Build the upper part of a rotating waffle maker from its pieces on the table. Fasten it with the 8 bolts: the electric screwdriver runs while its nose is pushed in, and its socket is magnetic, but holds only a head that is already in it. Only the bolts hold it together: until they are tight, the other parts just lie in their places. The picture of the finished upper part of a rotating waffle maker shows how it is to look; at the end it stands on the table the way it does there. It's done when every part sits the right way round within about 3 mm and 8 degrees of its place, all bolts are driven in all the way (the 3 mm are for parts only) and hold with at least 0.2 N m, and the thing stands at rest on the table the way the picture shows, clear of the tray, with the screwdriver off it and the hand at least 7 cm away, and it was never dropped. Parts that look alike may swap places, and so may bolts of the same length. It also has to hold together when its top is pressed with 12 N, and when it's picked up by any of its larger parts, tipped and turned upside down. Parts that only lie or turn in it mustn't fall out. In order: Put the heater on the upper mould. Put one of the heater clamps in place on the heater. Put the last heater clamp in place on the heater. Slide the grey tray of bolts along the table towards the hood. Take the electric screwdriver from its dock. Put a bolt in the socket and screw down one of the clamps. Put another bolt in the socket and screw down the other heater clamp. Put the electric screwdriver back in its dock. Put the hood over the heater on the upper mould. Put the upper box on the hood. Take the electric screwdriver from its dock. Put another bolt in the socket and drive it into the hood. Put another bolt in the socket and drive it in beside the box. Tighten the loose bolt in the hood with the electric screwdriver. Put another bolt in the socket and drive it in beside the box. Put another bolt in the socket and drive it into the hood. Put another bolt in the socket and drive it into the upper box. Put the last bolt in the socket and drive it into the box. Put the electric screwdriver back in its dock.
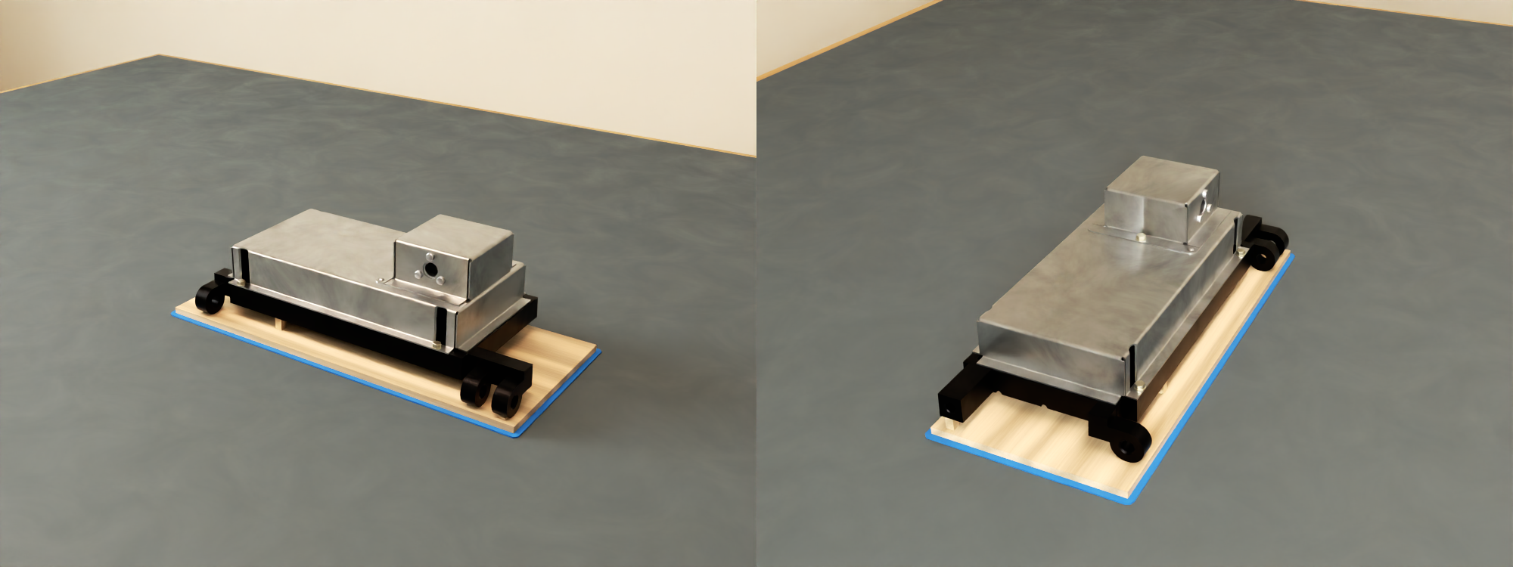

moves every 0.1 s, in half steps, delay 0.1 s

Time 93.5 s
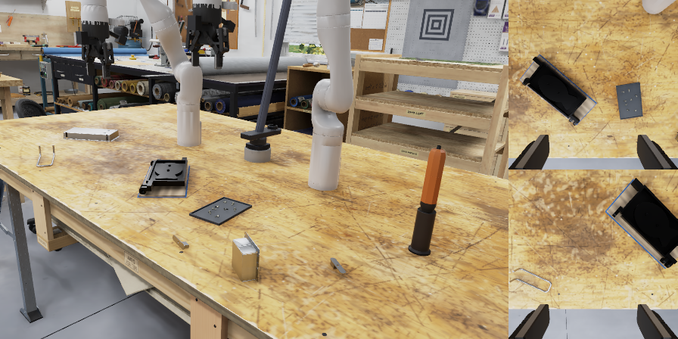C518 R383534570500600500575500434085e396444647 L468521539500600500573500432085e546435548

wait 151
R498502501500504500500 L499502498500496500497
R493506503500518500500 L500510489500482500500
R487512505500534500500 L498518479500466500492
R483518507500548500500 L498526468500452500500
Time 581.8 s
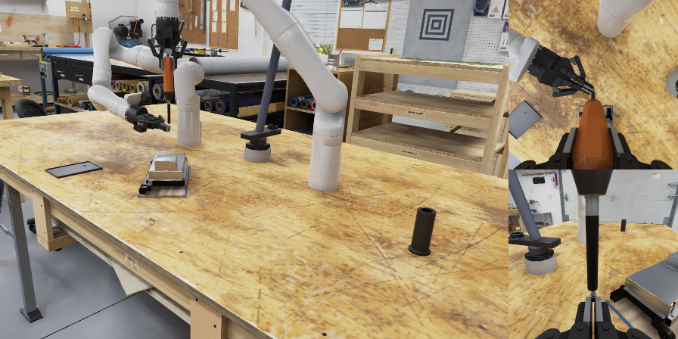C518 R424581615587523457456499410002e342514709 L427528614500600501600500510032e492458569

L500506500
L500506500
L500510500
L500514500
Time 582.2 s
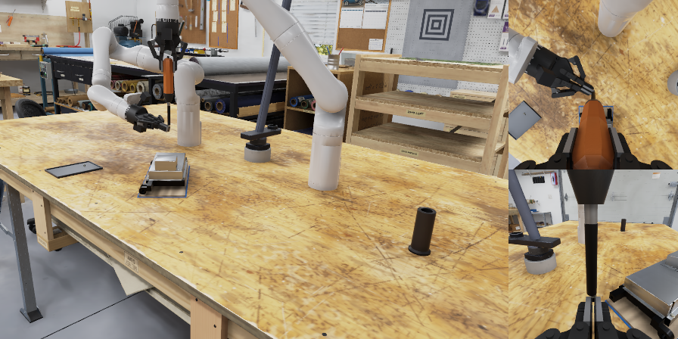C518 R424582615587523457456499410002e342514709 L427530614500600501600500510032e492458569

R503496501496500495500 L500514500
R503496501494500492500 L500512500
R503496501495500487500
R504496498495500487500 L498510501
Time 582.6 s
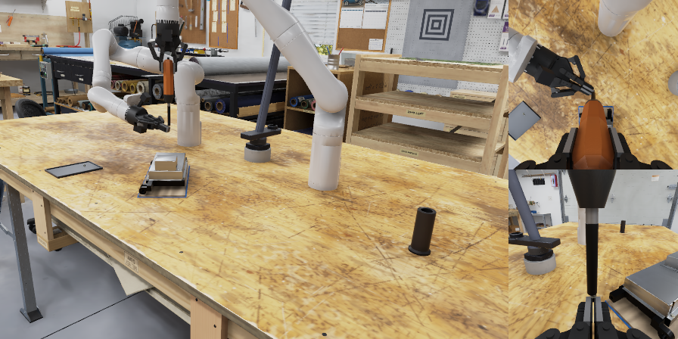C518 R424582615587521456455499411002e342517710 L427531614500600501600500510032e492458569

R504496498493500488500 L498508501
R502498499494500490500
L498502501
L499496503
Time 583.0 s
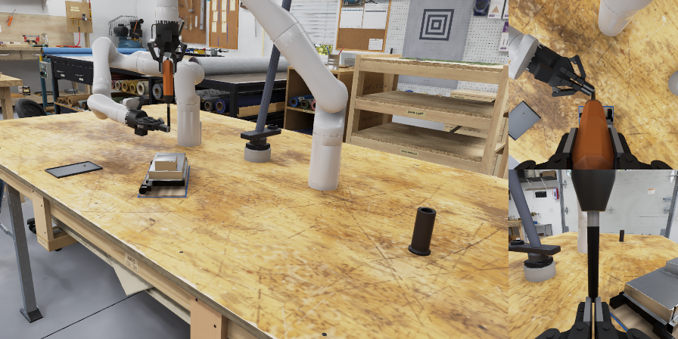C518 R424582615589512455455499411002e341525711 L427531614500600501600500510032e492459569

L500498500
R500498500
hold
hold
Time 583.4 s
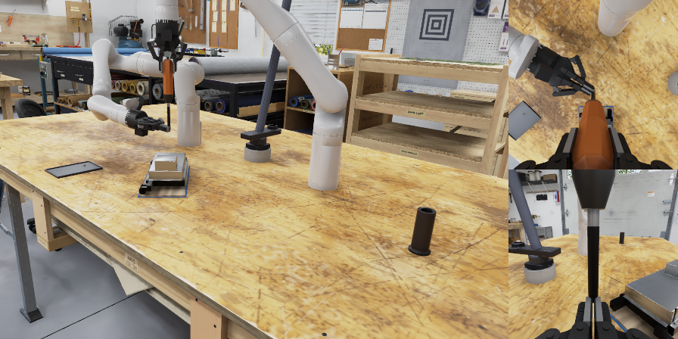C518 R424582615589511455455499411002e341526711 L427530614500600501600500510032e491459569

hold
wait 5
R500500500499500498514
R500500500499500498509
hold
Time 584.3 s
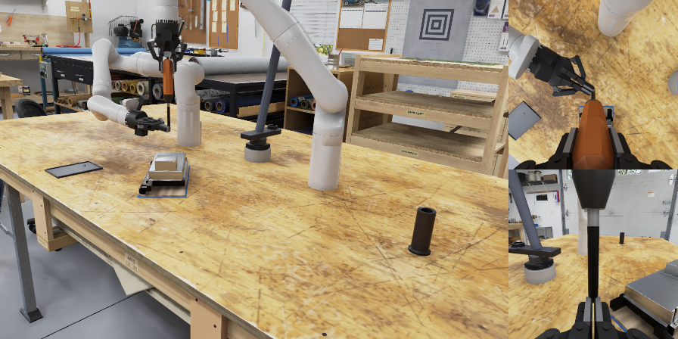C518 R424582615589511455455499411013e341526711 L427531614500600501600500509032e491459569

hold
hold
hold
hold
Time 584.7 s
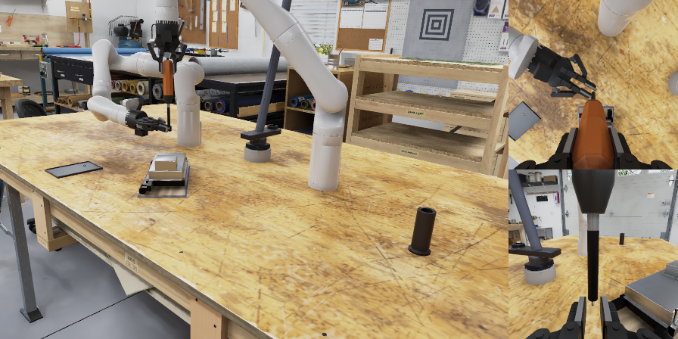C518 R424582615589511455455499411015e341526711 L427531614500600501600500510032e491459569

R500500500
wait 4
L500488500
L500470500
L504462479
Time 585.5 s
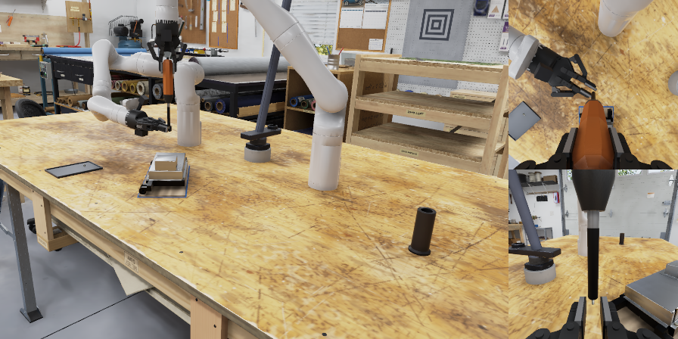C518 R424582615589511455455499411015e341526711 L427530614500600501600500510032e491459569

L510468446
R491500495 L509480438
R476500484503500501500 L505490465
R463502472515502500500
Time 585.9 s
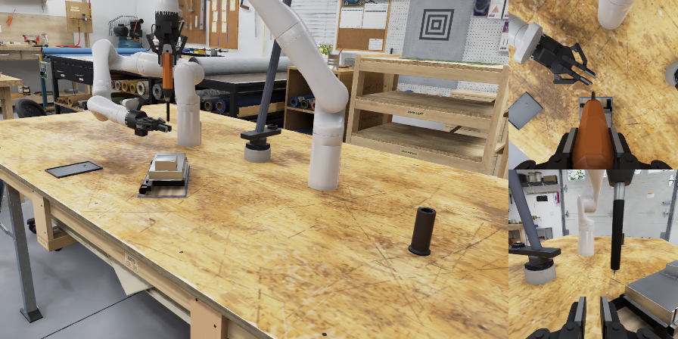C518 R423582614589511455455499411015e341526710 L428524604499600501600501510032e496455563

R456504466535504496500
R456506466553510493503
R460504471562514494500
R464504476563516495485
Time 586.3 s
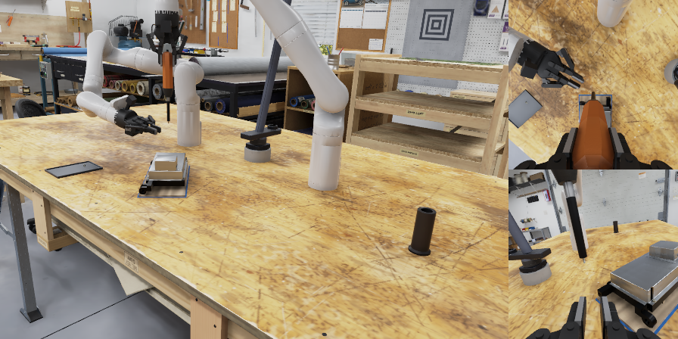C518 R415582608588519456452521415015e339515701 L429524604500600501600500510032e495455563

R469504478563518495500
R472504479560522494500
R473504481557524496500
R471504482555524497500
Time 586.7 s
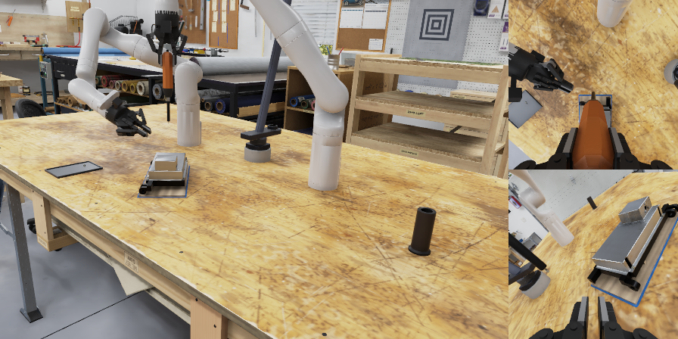C518 R408583603583536458444558440000e343494686 L429524604500600501600500510032e495455564

R473504481555526497500
R474504480554528499500
R475504482549530499500
R473502483548530500500
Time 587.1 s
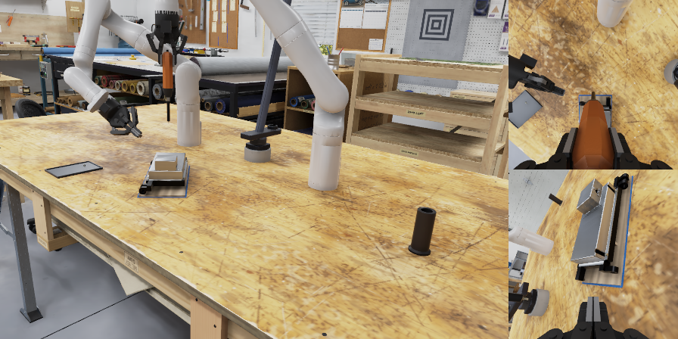C518 R402584598575554461437577485000e353475670 L429524604500600501600500510032e495455564

R473502483546530501500
R475502482546532501500e554446432
R474504485543532499500
R475502482539532501500
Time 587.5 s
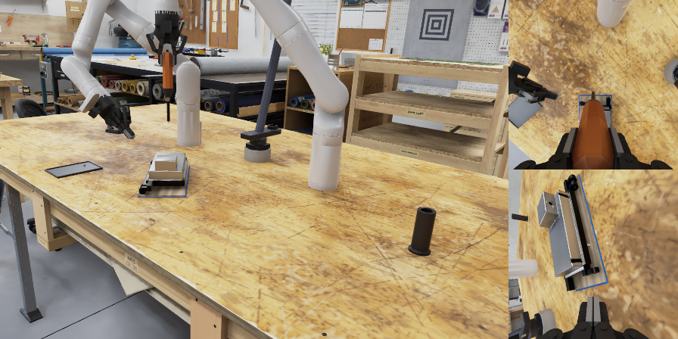C518 R397585594567565464439576521000e360466660 L429524604500600501600500510032e495455564

R476504484538534504500
R476502484536534504500
R477502486534534503500
R476502484534534503500
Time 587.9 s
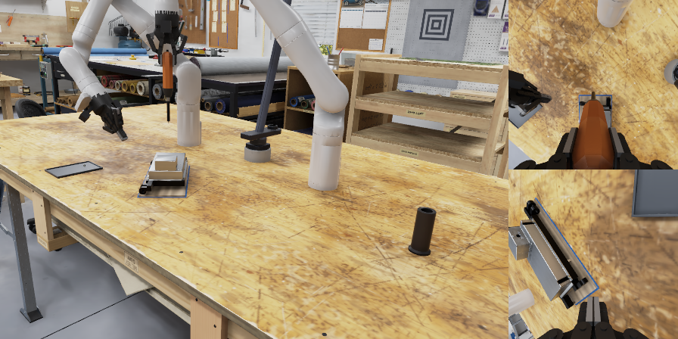C518 R392585591558575469448564556000e370459650 L429524604500600501600500510032e495455564

R479502485532534504500
R479502485530534505500
R479502487530536505500
R479502487528536506500
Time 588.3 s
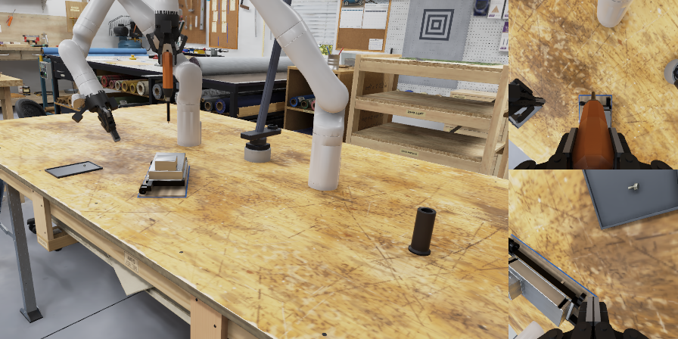C518 R387586588549583473464547581000e378455641 L429524604500600501600500510032e495455564

R479502485526536506500
R479504487525536507500
R479502485525536507500
R481504486524536505500
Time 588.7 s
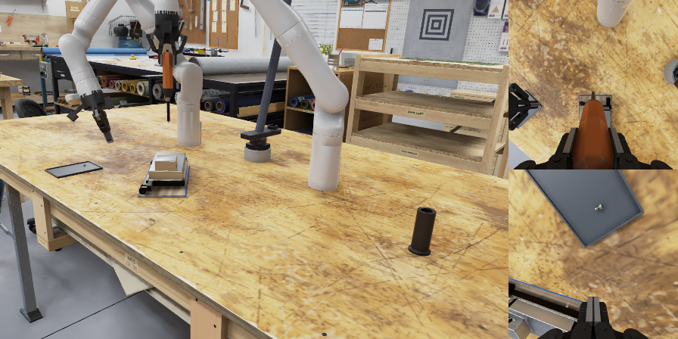C518 R382587585539590478487528595000e386453634 L429524604500600501600500510032e495455564

R481502486521538509500 L504500479
R480504489521538509500 L510504440
R481502486521538509500 L516506407
R479504487519538509500 L519508399
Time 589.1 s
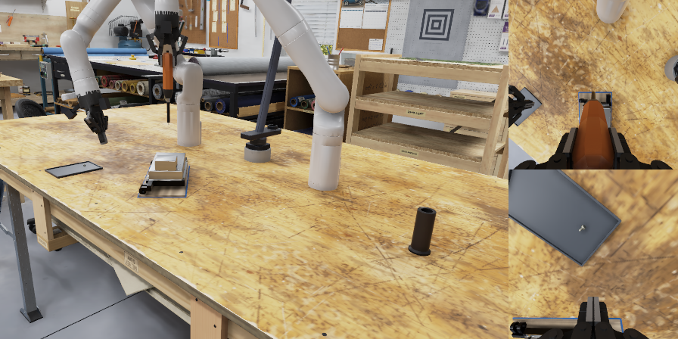C518 R378587582529594484514513598000e393452627 L430525599500600500600500509032e498453560

R481504486517538510500 L520508401
R478506488517540510500 L517508400
R479506487517542510500 L516510398
R479508487516542513500 L518512397
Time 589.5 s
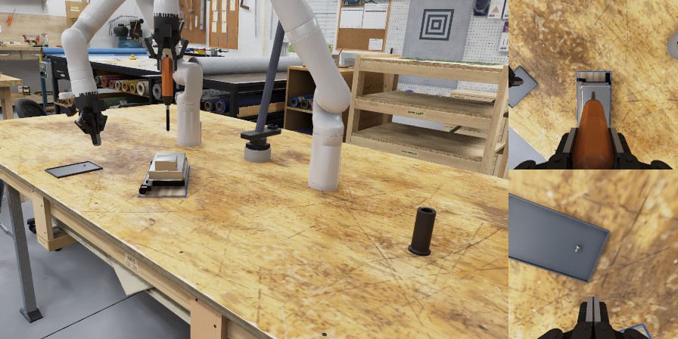C518 R373588579519598490541502591000e400452620 L433527578499600501600501509032e507448548

R479512485514542514514 L518516402
R477520486514544514508 L518520412
R477524486512544514500 L514524436
R481530486510540513500 L506528463
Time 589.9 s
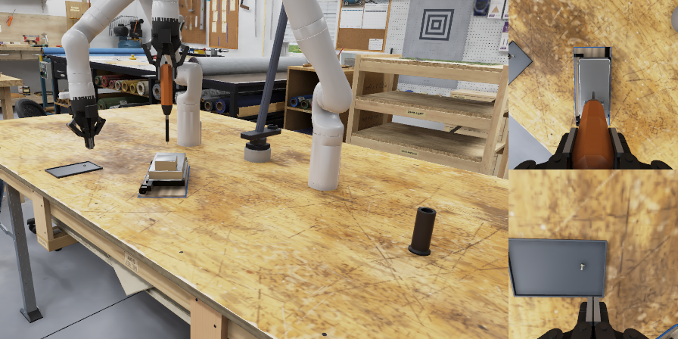C518 R368591576508600496568497573000e408455611 L437531557500600501600500509032e514445540

R485534491507532512500 L502528484
R490536496503518507500 L500528496
R497532497502508504500 L501526497
R497530499 L500524500
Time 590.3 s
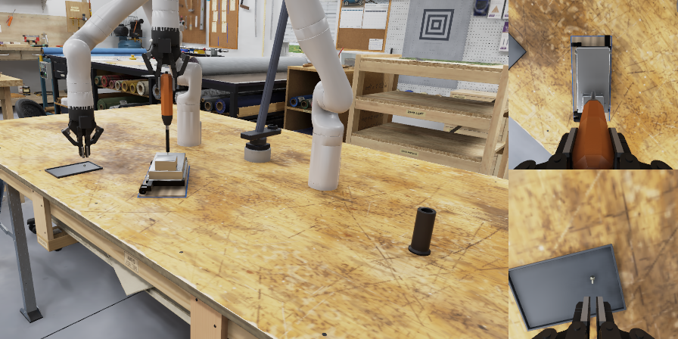C518 R365598574499600501584500555006e411462601 L438538552500600501600500510032e514446537

R501522497 L498518501
R500512500
hold
hold
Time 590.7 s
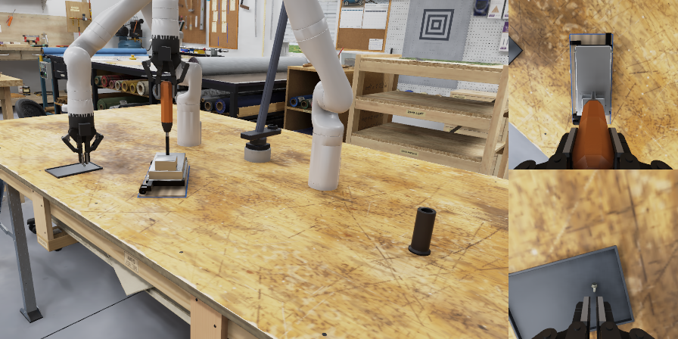C518 R365602574499600501584500554006e411463599 L438542552500600501600500510032e514446537

hold
L500498500
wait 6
L501498497
L500498496
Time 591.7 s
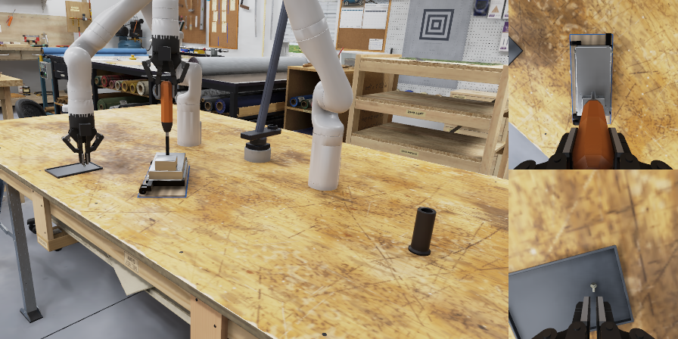C518 R365602574499600501584500554006e411463599 L438542552500600501600500509032e514446537

L500500494
L500500496
L501502497
L500504500
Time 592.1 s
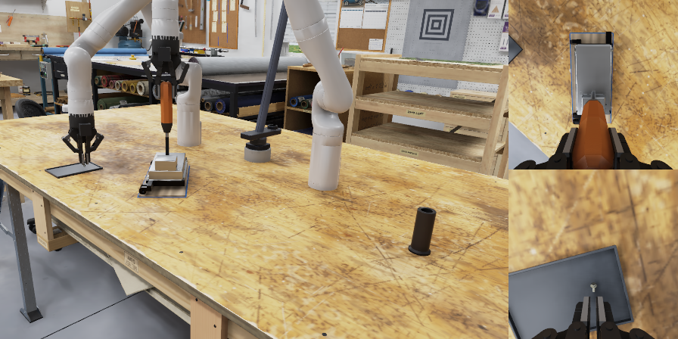C518 R365602574499600501584500554006e411463599 L438542551500600501600500510032e514446537

L500504500
L500506500
L500504500
L500504500
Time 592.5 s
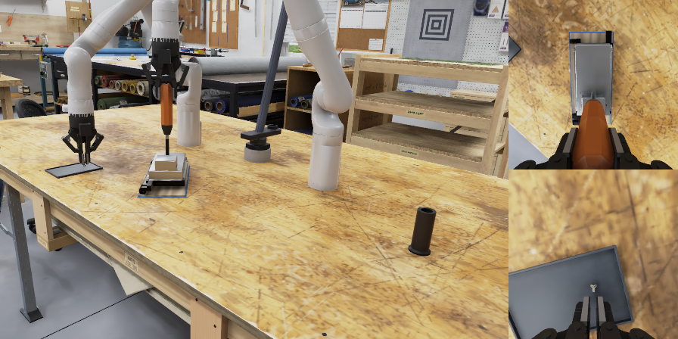C518 R365602574499600501584500554006e411463599 L438544551500600501600500509032e514446536

L500504500
L500504500
hold
hold
L500498500
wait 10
L501500502
L503502503
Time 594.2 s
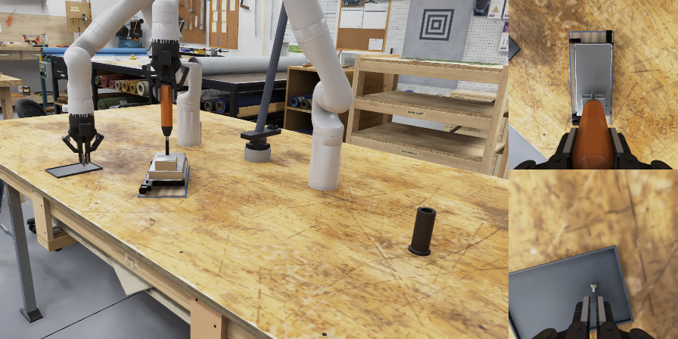C518 R365602574499600501584500554006e411463599 L438544551500600501600500510032e513446536

hold
hold
hold
L499502498
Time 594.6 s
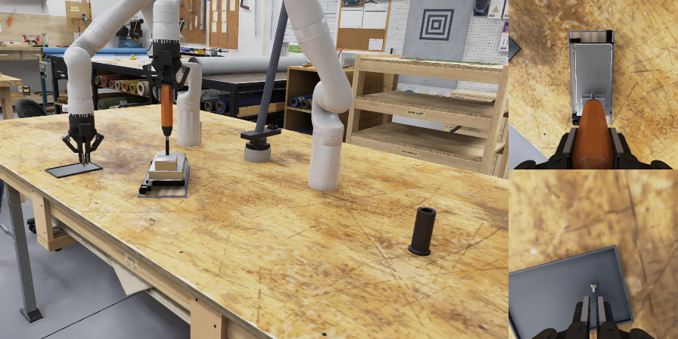C518 R365602574499600501584500554006e411463599 L438545551499600500600501510032e514446537

hold
hold
hold
hold
hold
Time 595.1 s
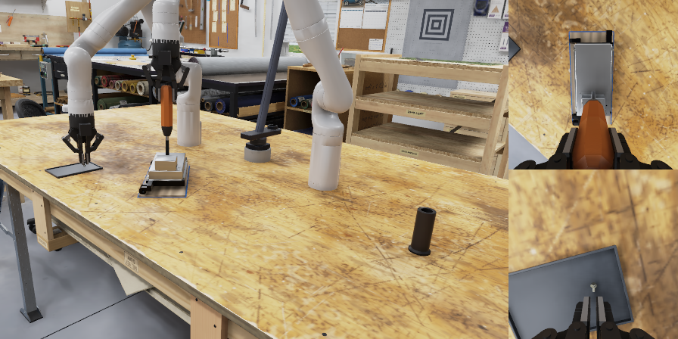C518 R365602574499600501584500554006e411463599 L438545551499600501600501510032e514446536

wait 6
L500504500
L500506500
L500508500
L500508500
L500510500
hold
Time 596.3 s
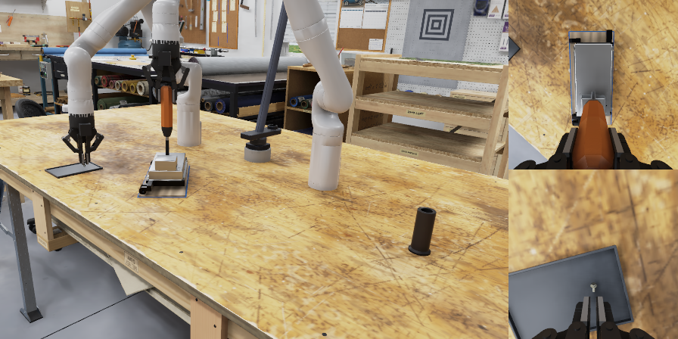C518 R365602574499600501584500554006e411463599 L438545551500600501600500510032e513446536

hold
hold
hold
hold
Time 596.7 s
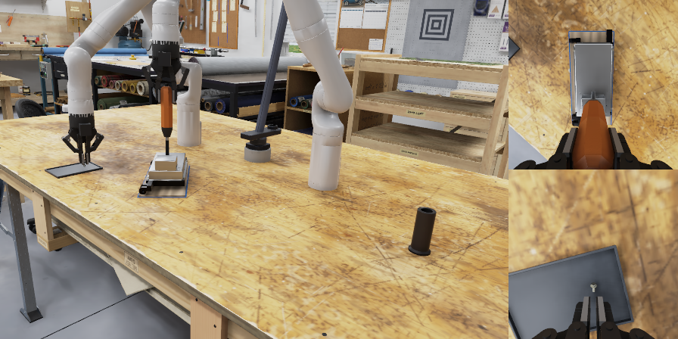C518 R365602574499600501584500554006e411463599 L438545551500600501600500510032e513446536

hold
L500508500
hold
L500510500
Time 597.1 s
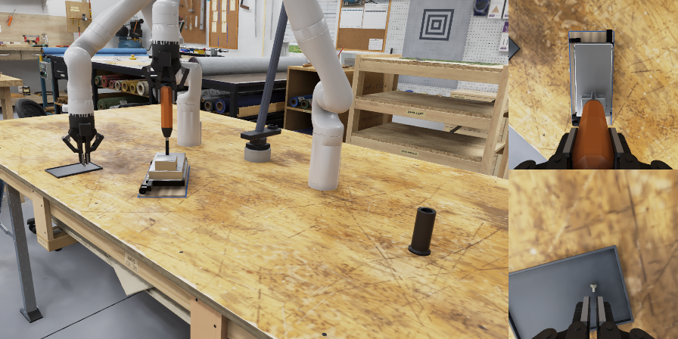C518 R365602574499600501584500554006e411463599 L438545551500600501600500510032e513446536

hold
hold
hold
hold
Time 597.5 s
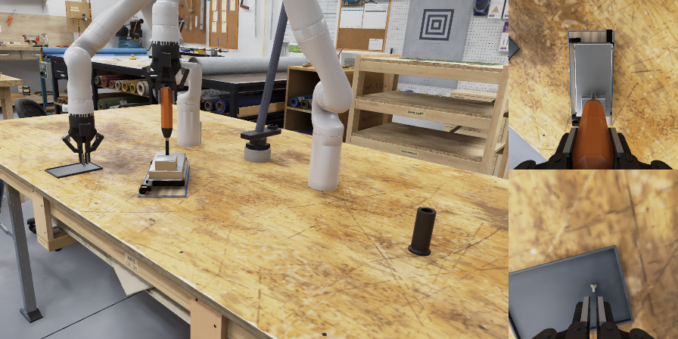C518 R365602574499600501584500554006e411463599 L438546551500600501600500510032e513446536

L500510500
hold
hold
hold
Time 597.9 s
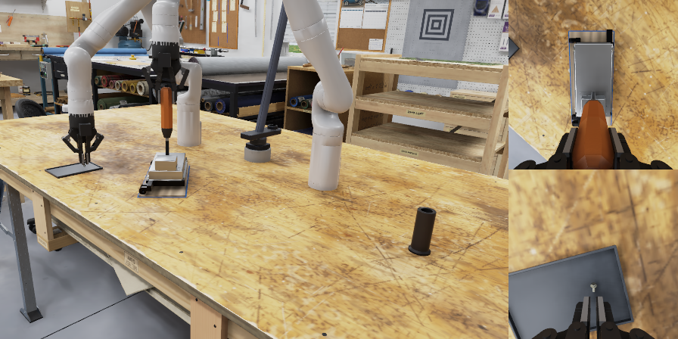C518 R365602574499600501584500554006e411463599 L438546551500600501600500510032e513446536

hold
L501510502
hold
hold
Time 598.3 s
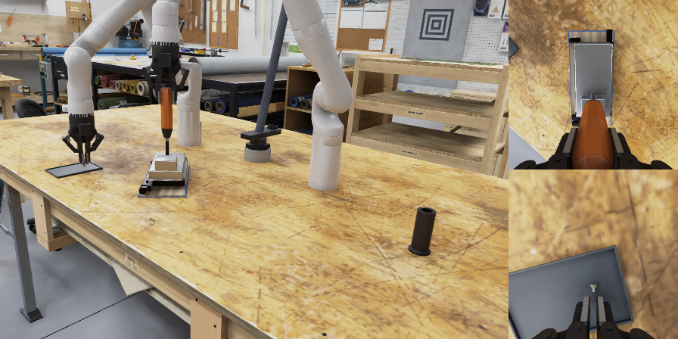C518 R365602574499600501584500554006e411463599 L438546551500600500600500510032e513446536

L500510500
hold
hold
L500510500
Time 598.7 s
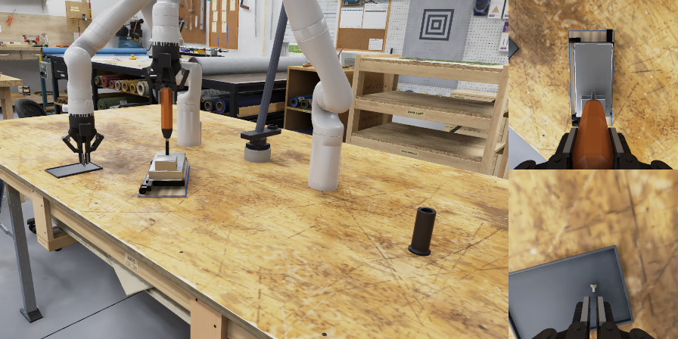C518 R365602574499600501584500554006e411463599 L438546551500600500600500510032e513446536

hold
L500512500
hold
hold
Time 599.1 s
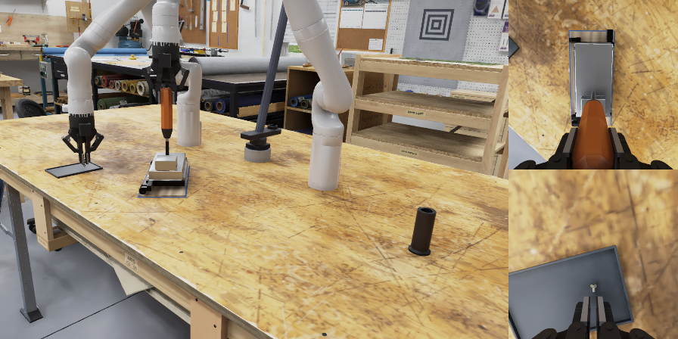C518 R365602574499600501584500554006e411463599 L438546551500600500600500510032e513446536

hold
R500502500
R500506500500502500500
R500510500
R502510499
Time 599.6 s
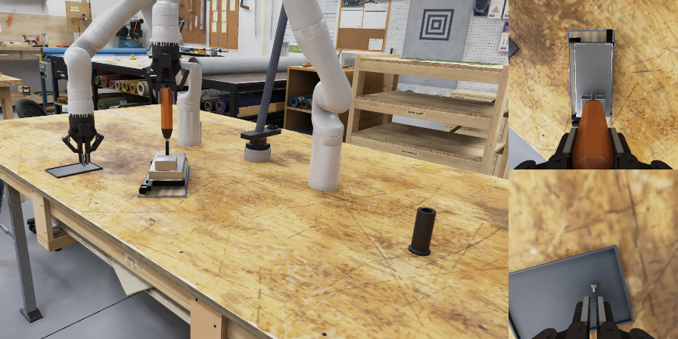C518 R365603574499600501584500554006e411463599 L438546551500600500600500510032e513446536

R502508499
R500508500
R500506500
R500504500
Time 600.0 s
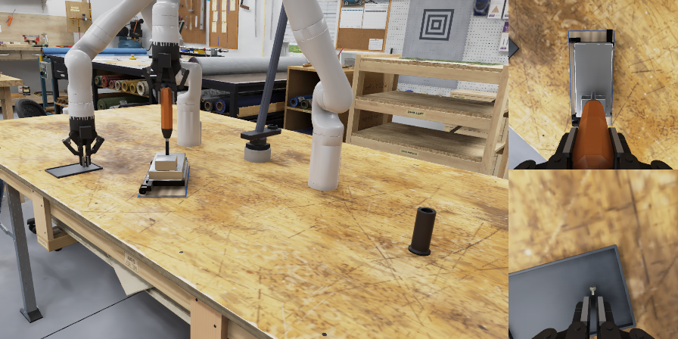C518 R365605574499600501584500554006e410464598 L438546551500600500600500510032e513446536

R500502500
R499502503
R498500505
R496500506
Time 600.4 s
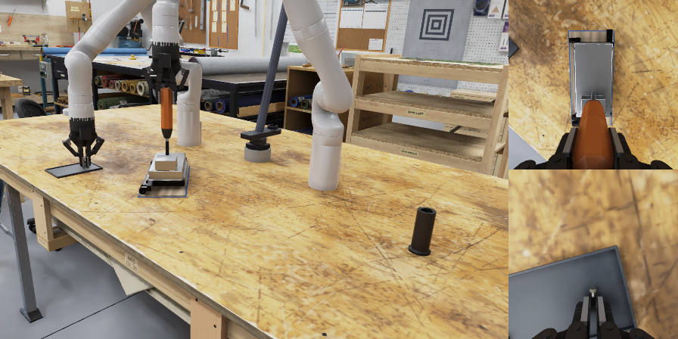C518 R365605574499600501584500554006e410465598 L438546551500600500600500510032e513446536

hold
R499502503
R499504503500500500494
hold
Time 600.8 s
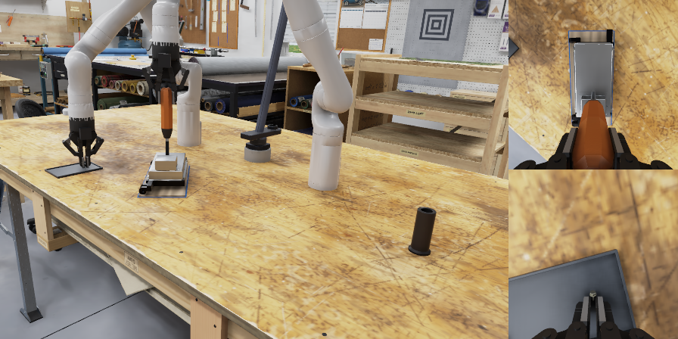C518 R364606575499600501584500554006e409465598 L438546551500600500600500510032e513446536

hold
hold
hold
hold
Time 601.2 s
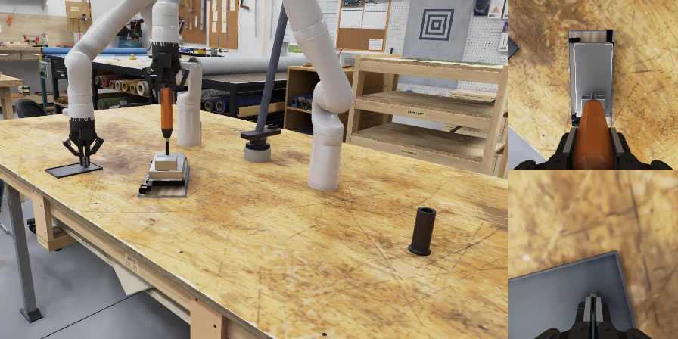C518 R364606575499600501584501554002e409465598 L438546551500600500600500510032e513446536

hold
hold
hold
hold
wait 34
